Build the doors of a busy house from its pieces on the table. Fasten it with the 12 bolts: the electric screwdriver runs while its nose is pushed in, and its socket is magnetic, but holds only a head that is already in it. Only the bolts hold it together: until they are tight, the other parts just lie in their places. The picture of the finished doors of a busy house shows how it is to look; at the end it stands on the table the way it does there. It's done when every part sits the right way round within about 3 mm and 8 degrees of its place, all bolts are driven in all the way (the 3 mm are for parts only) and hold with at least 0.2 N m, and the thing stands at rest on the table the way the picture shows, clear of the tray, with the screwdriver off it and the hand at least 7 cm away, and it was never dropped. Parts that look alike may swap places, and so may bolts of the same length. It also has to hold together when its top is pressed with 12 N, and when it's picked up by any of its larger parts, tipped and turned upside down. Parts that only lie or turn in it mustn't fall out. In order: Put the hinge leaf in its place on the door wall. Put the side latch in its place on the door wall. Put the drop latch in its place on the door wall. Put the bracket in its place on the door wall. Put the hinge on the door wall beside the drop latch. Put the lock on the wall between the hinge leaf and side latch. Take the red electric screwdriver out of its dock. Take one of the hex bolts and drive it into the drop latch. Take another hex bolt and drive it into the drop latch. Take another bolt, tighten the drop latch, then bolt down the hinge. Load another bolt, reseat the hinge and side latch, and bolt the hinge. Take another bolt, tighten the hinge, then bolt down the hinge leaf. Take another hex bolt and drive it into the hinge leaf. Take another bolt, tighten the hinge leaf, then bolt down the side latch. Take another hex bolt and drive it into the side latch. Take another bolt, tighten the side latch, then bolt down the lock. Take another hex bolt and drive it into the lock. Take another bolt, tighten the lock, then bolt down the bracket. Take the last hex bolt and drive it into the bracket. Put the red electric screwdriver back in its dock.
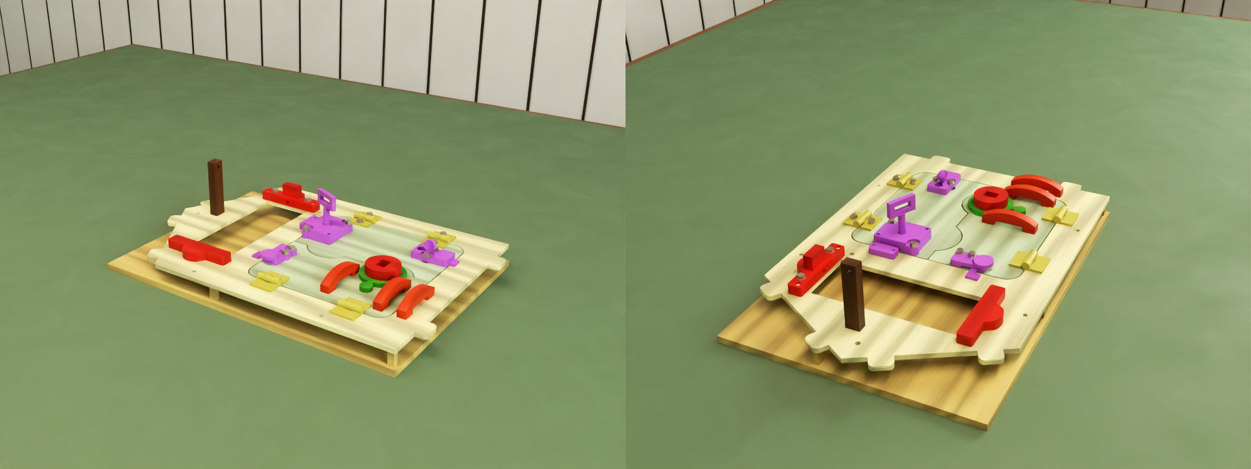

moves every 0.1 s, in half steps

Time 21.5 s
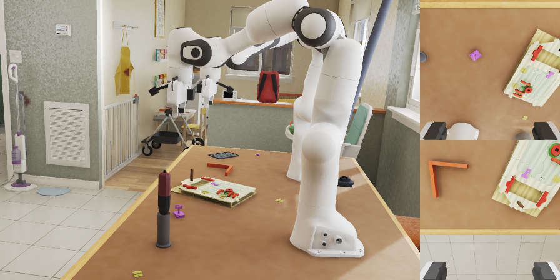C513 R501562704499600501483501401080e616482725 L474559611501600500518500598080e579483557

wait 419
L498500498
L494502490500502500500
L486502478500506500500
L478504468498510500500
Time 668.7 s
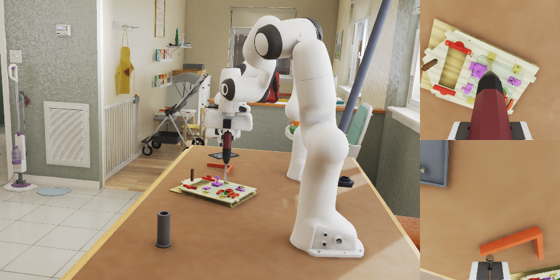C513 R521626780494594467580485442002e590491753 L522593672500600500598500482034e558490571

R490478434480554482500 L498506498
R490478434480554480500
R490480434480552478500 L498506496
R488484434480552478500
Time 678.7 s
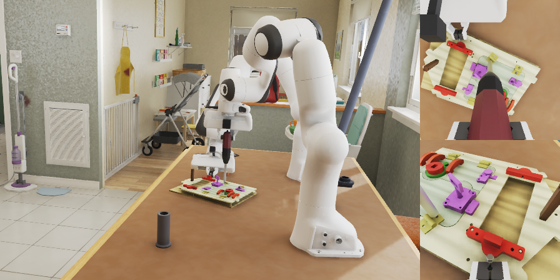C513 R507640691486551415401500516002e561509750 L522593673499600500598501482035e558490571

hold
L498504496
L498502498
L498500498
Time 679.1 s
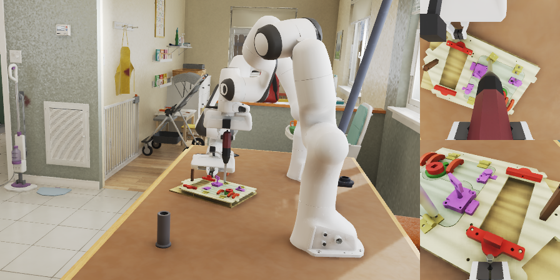C513 R507640691486551415401500516002e561509750 L522593672500600500598500482035e558490571

hold
hold
hold
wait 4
L500500500
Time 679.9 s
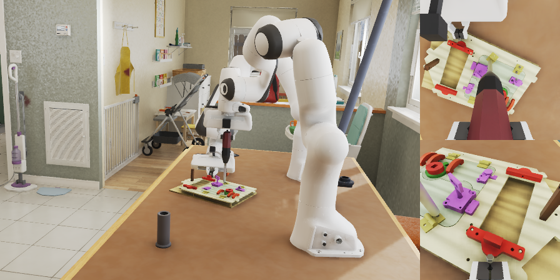C513 R507640691486551415401500516002e561509750 L522593672499600500598501482035e558490571

L500498500
L502498500
L502496500
L500492502
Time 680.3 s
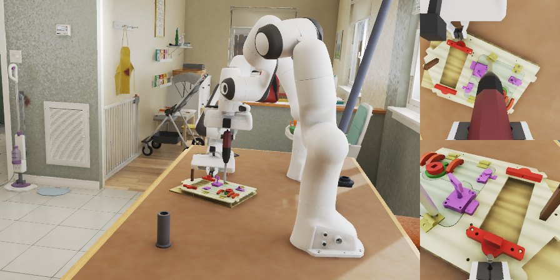C513 R507640691486551415401500516002e561509750 L522592672499600499598501482035e559490571

hold
hold
hold
L500500500
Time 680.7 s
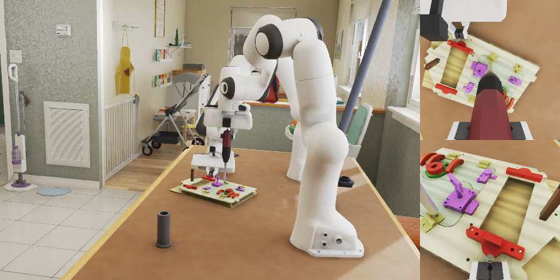C513 R507640691486551415401500516002e561509750 L522592673499600499598501482035e559490571

L502502498
L502502498
L500502500
hold
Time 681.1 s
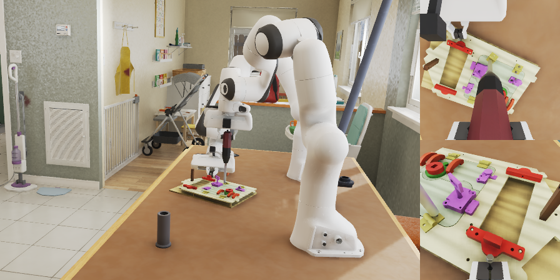C513 R507640691486551415401500516002e561509750 L522593672499600499598501482035e559490571

L500502500
L500504498
L500506498
L500506498
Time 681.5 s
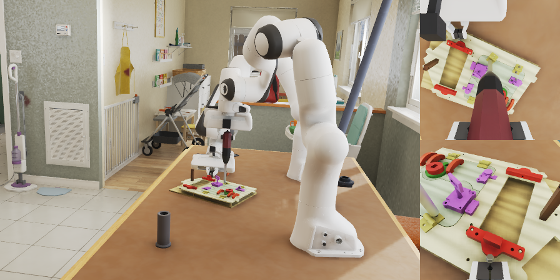C513 R507640691486551415401500516002e561509750 L522593672499600500598501482035e558490571

hold
L502504498
hold
hold
L502504500
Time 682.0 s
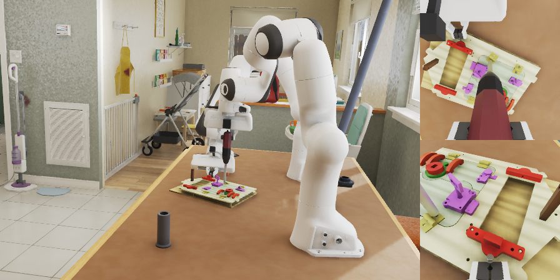C513 R507640691486551415401500516002e561509750 L522593672499600500598501482035e559490571

L500504500
L500506500
hold
L500506498
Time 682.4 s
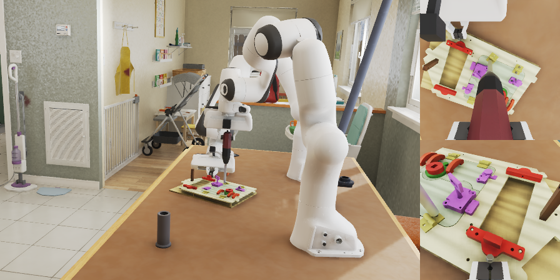C513 R507640691486551415401500516002e561509750 L522593672499600499598501482035e558490571

L500504496
hold
L502506496
L504506498
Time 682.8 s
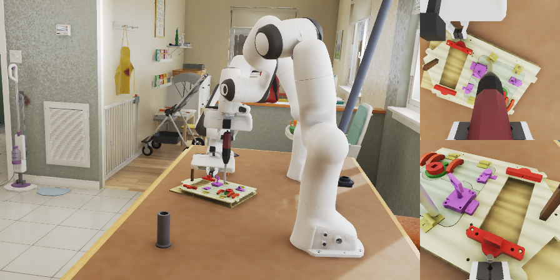C513 R507640691486551415401500516002e561509750 L522593672499600500598501482035e559490571

hold
L502502502
L500504502
L498504502
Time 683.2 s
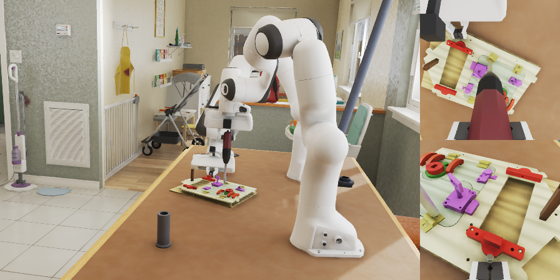C513 R507640691486551415401500516002e561509750 L522593672499600499598501482035e558490572

L496504498
L496504496
hold
L502504498
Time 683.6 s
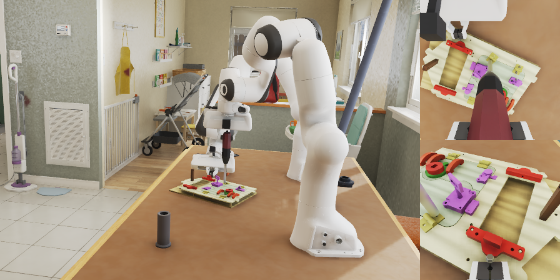C513 R507640691486551415401500516002e561509750 L522593672500600500598500482035e558490571

hold
L502504498
hold
L502504498
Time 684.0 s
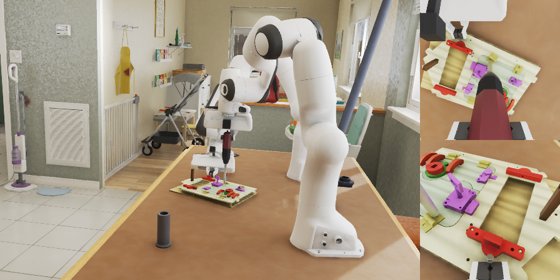C513 R507640691486551415401500516002e561509750 L522593672499600500598501482035e558490571

hold
L500502500
L500500500
L500500500
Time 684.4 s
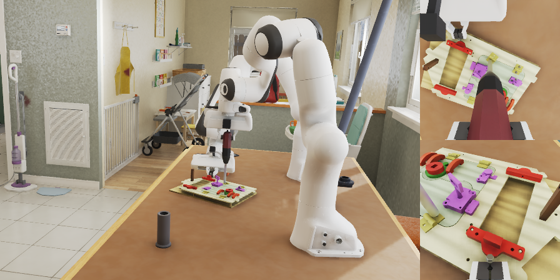C513 R507640691486551415401500516002e561509750 L522593672499600500598501482035e558490571

hold
hold
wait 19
L500496500
L500492500
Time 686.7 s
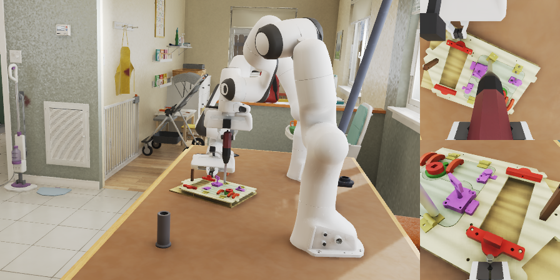C513 R507640691486551415401500516002e561509750 L522593672499600500598501482035e559490571

L500486500
L498482500
L498484500
L498486500
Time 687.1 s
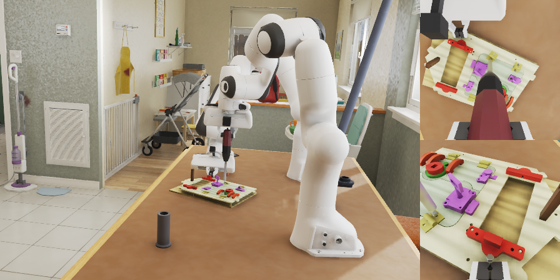C513 R507640691486551415401500516002e561509750 L522590672499600499598500482035e560489571

L500478502
L502470502
R502502500 L502468502
R502494502 L500472500
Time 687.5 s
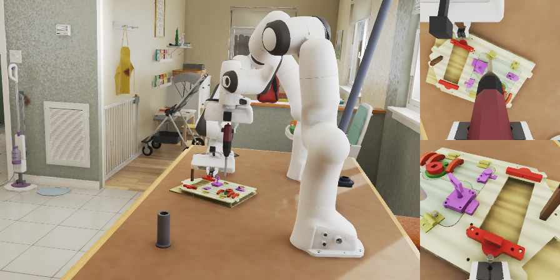C513 R507640691486551415401500516002e561508750 L522585672499600499598501482035e564488570

R502482506 L498478500
R500472512 L498482502
R498460520498498500500 L492482508
R494448526494494500500 L484478514e476506498
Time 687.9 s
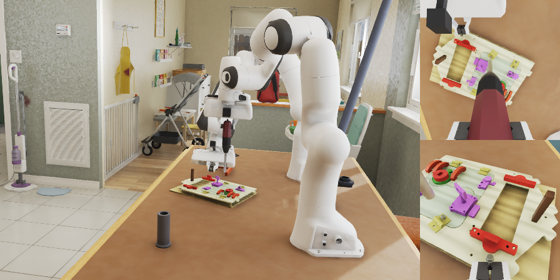C513 R507634693486551415401500516002e566504749 L521581673499600499598501482035e565487570

R482446528482482498500 L474468526
R474450526468470498500 L464458536
R474458524462468498500 L452450546
R474464520466474498500 L442444550
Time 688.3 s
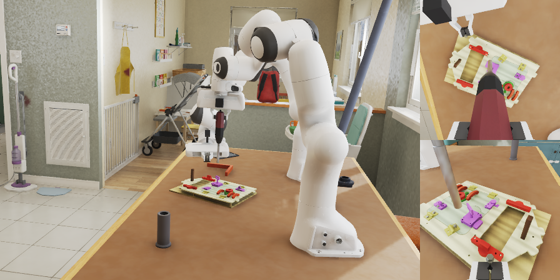C513 R503623699503534406400503498002e566506754 L514573680499600499598501482035e556491572

R480470514470480500500 L444444552
R484474512474484500500 L450448554
R488480510480488500500 L456456552
R488486508484492500500 L464464548
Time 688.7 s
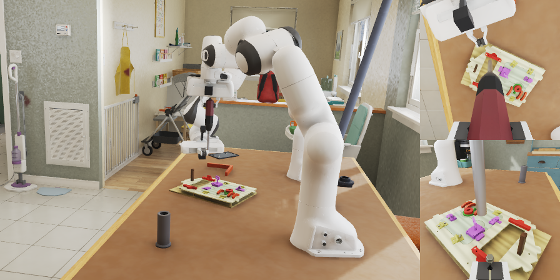C513 R499617702516516403401501484002e562512760 L501561692500600499598500482035e545500580

R492490506486496500500 L474476544
R494494506490496500500 L484486542
R496496502 L492494536
R498498500 L498496528
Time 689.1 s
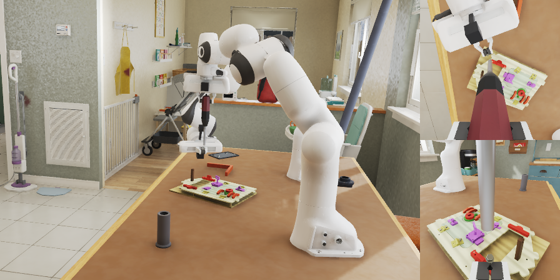C513 R498616703518511402402500482002e561516762 L498559701500600499598500482035e541507588

R500500500498500500500 L498498520
L498498514
L500498508
hold
